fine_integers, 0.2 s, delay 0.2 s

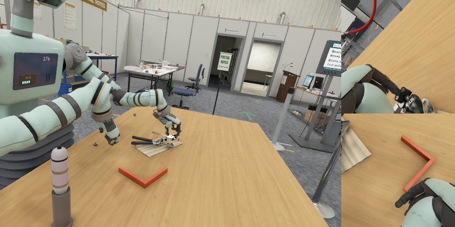R 428 -37 125, -52 49 -70, 77 -10 -63, 29, tips 13 11 105, 12 68 106, 5 36 62. L 628 227 70, 0 6 -100, -94 -35 -2, 16, tips 13 -20 104, 13 -59 105, 5 -38 53. Base. Camera 746 -626 449, -16 94 -30, 97 21 14
42815,-3739,12517,-18855,-14143,1715,2876,1288,1081,10471,1247,6788,10556,549,3648,6190,62770,22698,6969,-25442,17615,483,1620,1277,-1973,10393,1299,-5924,10521,530,-3783,5309,0,0,0

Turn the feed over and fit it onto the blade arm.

43299,-6319,12572,-19641,-17289,1814,2867,1292,1093,10473,1241,6798,10561,471,3705,6203,63229,23141,5903,-25426,17616,413,131,1386,-2658,10311,1386,-5136,10366,531,-3786,5300,-1,-12,-1
